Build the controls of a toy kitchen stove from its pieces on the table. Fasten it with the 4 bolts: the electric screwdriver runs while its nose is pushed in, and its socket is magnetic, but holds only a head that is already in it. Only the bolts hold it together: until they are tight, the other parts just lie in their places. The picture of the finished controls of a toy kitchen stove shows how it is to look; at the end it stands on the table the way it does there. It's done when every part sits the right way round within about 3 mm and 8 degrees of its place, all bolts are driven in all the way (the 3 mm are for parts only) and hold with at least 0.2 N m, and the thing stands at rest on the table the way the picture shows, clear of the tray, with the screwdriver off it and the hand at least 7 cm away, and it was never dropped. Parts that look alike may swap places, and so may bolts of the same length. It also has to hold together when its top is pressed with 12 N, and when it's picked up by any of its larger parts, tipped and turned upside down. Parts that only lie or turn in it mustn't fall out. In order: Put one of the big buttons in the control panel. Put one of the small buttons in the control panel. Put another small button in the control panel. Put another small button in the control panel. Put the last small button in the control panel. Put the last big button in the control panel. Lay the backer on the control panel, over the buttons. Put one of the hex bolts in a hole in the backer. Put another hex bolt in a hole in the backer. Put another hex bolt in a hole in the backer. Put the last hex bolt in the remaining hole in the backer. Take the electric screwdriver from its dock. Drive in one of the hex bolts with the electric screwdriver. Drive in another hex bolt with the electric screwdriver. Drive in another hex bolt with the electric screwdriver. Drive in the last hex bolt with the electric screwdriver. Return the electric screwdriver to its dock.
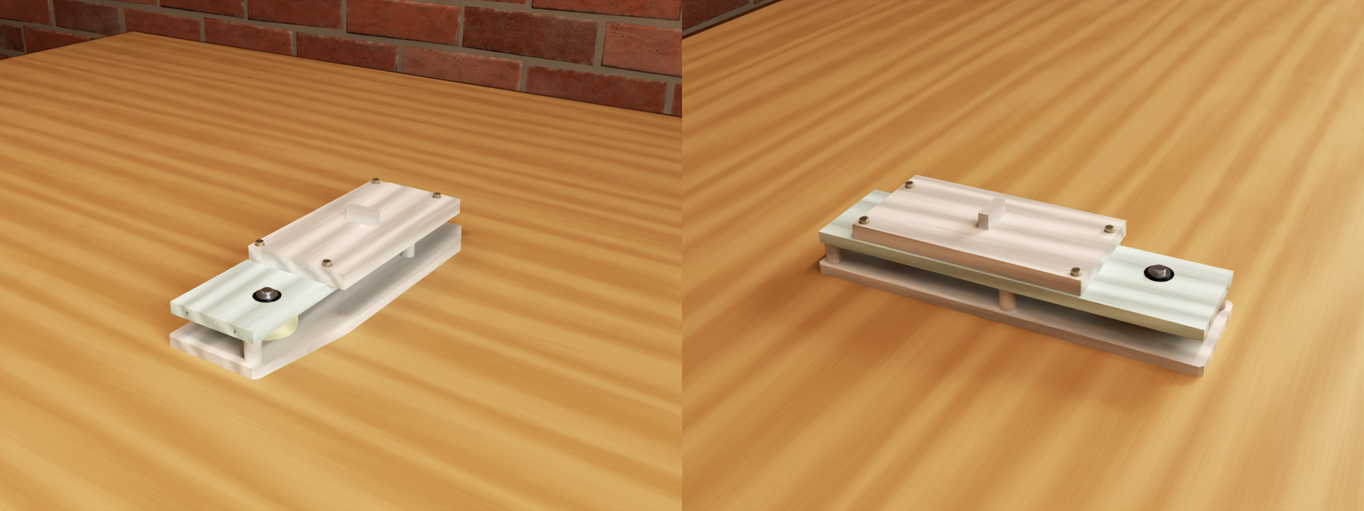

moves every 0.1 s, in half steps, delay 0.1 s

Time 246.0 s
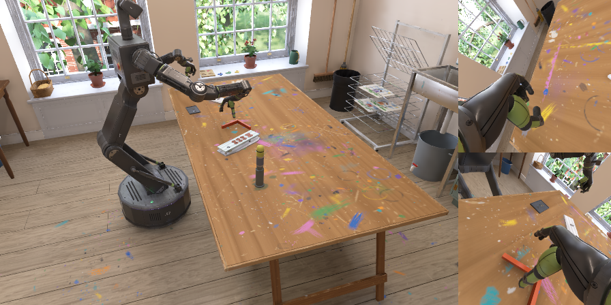C532 R492718711487599491432497574096t515488623i524606624m506606625r490540566l479539559e453662665 L423707847500600501446501416018t517476606i517431607m507456574r490460566l479461560e335682831

hold
hold
R498498500
hold
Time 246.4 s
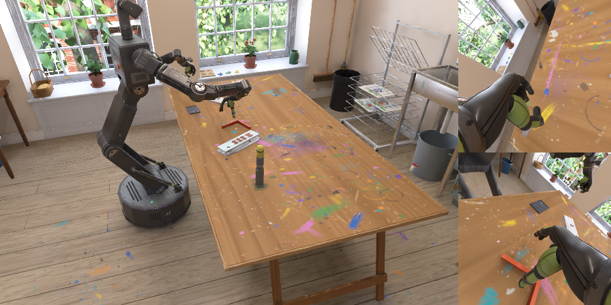C532 R491717712487599491432498573096t515488623i524606624m506606625r490540566l479539559e453662665 L422707848500600500446500416018t517476606i517431607m507456574r490460566l479461560e335682831

hold
hold
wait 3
R502498512500506500500
R506496529500516498500
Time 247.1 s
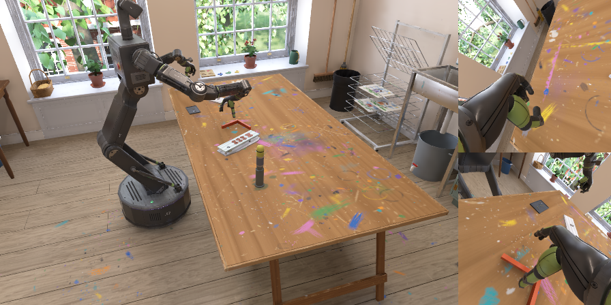C532 R492717712487599491432498573096t515488623i524606624m506606625r490540566l479539559e453662665 L422707848500600500446500416018t517476606i517431607m507456574r490460566l479461560e335682831

R511496554503526496500
R514496576503532496500t500503501i500495501m500496500
R512496592503536496500t500504501i500494502m500498500
R509496600501538494500t500511503i500492502m500495501r500500498l500501498
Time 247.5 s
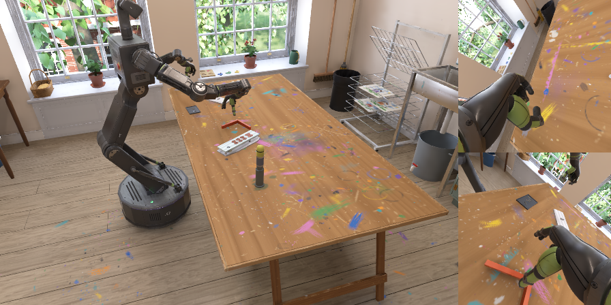C532 R494717723487599494446498584096t515488623i524605624m506606625r490540566l479539559e454663670 L422707848500600500446500416018t517476606i517431607m507456574r490460566l479461560e335682831

R503498601501538494500t500502500i500499500m500498500r500500501l500501500
R497498602501538494500m500498500r500500501l500500501
R491498602501536494500t500497499r500500501
R488498603501536494500
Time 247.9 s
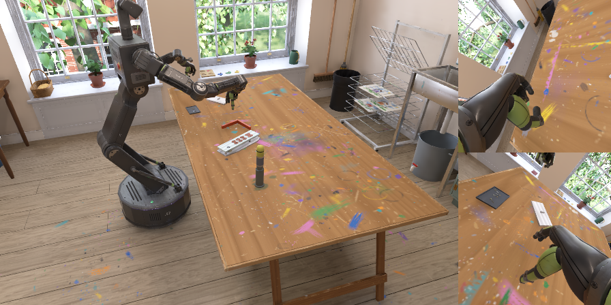C532 R496717745489599498471499596092t515494624i524600625m506602625r490540566l479539559e453666678 L422707848500600500446500416018t517476606i517431607m507456574r490460566l479461560e335682831

R484498603501538494500
R479498602501538494500
R473500599501538494500e491510541
R467502599501538494500
